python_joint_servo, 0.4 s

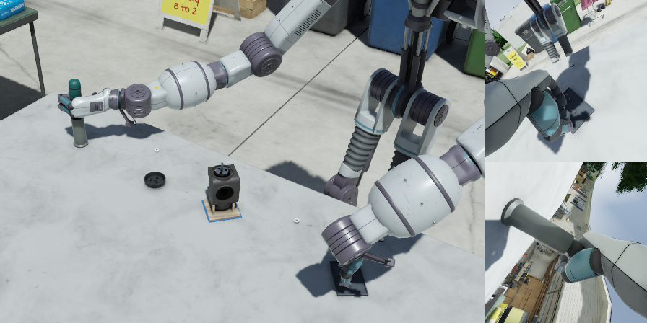R joints 37 21 -2 54 -85 -29 18, 852 -653 148, 25 -97 0, 97 25 6, 0, tips 47 73 130, 29 47 87, 8 46 85. L joints 83 44 -113 66 125 -78 -135, 601 356 36, 0 0 -100, 82 57 0, 4, tips 24 -41 134, 26 -76 135, 8 -54 93. Torso joints 563. Base. Camera 1482 913 1112, -54 -59 -60, -76 64 5
right.servo_j([0.643, 0.361, -0.041, 0.949, -1.490, -0.512, 0.320])
right.gripper.move(0.000)
right.move_thumb(0.047, 0.073, 0.130)
right.move_index(0.029, 0.047, 0.087)
right.move_middle(0.008, 0.046, 0.085)
left.servo_j([1.457, 0.763, -1.979, 1.157, 2.184, -1.367, -2.349])
left.gripper.move(0.004)
left.move_thumb(0.024, -0.041, 0.134)
left.move_index(0.026, -0.076, 0.135)
left.move_middle(0.008, -0.054, 0.093)
torso.move(0.563)
base.move(0.000, 0.000, 0.000)

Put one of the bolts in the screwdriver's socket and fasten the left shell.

right.servo_j([0.639, 0.358, -0.037, 0.958, -1.481, -0.510, 0.305])
right.move_thumb(0.046, 0.077, 0.128)
right.move_index(0.030, 0.056, 0.068)
right.move_middle(0.008, 0.053, 0.071)
left.gripper.move(0.003)
left.move_thumb(0.024, -0.041, 0.133)
